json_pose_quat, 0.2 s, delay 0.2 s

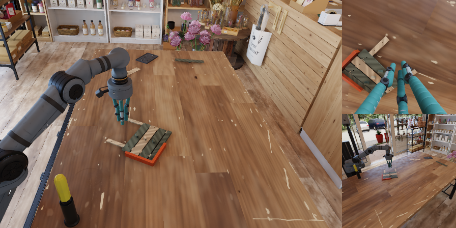R 500 468 68, 0 0 -100, -90 44 0, 21. Base. Camera 593 -464 802, 11 79 -60, 99 -9 6
{"arm": {"position": [0.500, 0.468, 0.068], "rotation": [0.001, -0.530, 0.848, 0.000], "gripper": 0.021}, "base": [0.000, 0.000, 0.000]}

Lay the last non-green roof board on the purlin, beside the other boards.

{"base": [0.000, 0.038, 0.000]}
